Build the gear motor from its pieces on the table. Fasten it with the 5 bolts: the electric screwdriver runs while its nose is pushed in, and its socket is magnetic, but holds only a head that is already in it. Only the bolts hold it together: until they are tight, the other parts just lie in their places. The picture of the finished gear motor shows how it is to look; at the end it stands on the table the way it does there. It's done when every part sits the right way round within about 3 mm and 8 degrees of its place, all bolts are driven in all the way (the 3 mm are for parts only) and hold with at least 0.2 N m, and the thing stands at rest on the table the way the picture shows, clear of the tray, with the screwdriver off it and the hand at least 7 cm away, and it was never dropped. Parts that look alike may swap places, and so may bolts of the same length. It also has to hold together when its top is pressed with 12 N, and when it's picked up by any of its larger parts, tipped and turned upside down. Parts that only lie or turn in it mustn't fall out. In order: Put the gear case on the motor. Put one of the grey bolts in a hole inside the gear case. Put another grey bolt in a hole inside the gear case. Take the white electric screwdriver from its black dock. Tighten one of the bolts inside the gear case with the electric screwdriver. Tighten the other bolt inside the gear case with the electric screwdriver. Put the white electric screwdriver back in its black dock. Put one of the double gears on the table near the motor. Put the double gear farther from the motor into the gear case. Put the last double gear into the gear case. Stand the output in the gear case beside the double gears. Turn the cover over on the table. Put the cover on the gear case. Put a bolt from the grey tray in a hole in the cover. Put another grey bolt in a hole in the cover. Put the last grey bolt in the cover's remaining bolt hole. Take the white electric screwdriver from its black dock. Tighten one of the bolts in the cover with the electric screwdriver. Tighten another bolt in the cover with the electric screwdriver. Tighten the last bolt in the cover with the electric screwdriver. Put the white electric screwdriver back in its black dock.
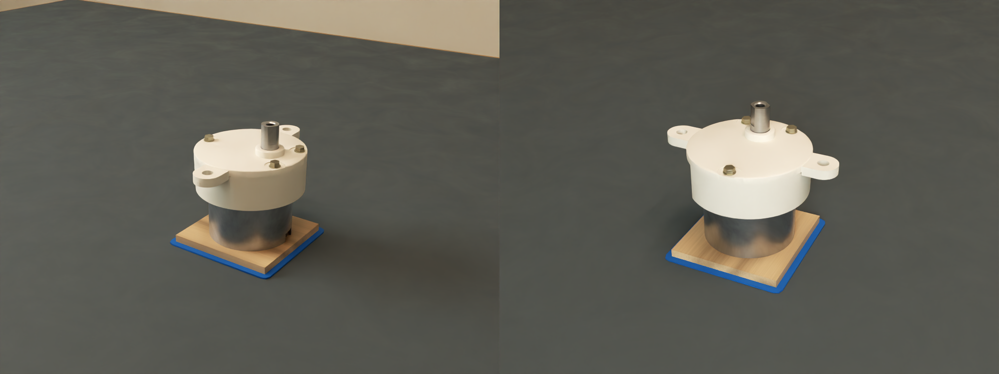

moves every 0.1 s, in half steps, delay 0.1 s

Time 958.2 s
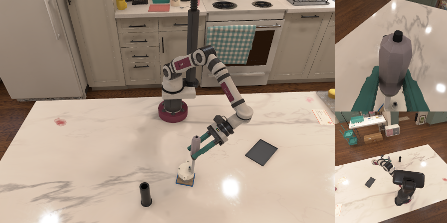C540 R517693414420551469464499593032

R500506500
hold
hold
R502506499
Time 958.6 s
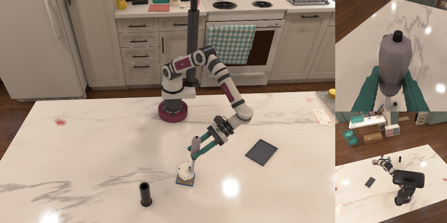C540 R517693414420551469463499593032

hold
hold
hold
R501506502
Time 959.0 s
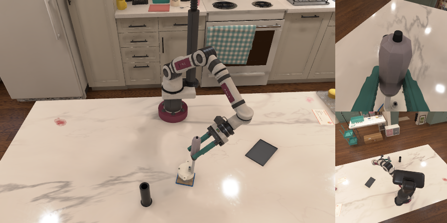C540 R517693414419551469464498593032

hold
R500506500
hold
R500508500
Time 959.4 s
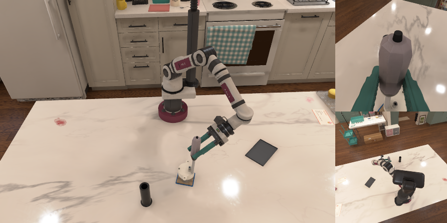C540 R517693414419550469463499593032

hold
hold
hold
hold
